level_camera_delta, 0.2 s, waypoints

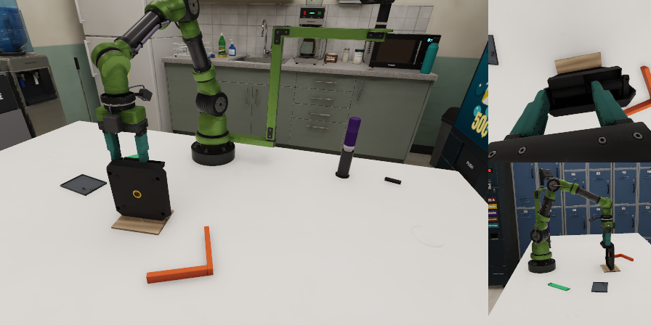R -272 295 581, 0 100 1, 99 0 -16, 63. Camera 468, 1 47 89, 100 -3 0

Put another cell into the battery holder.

R500500500500500500501
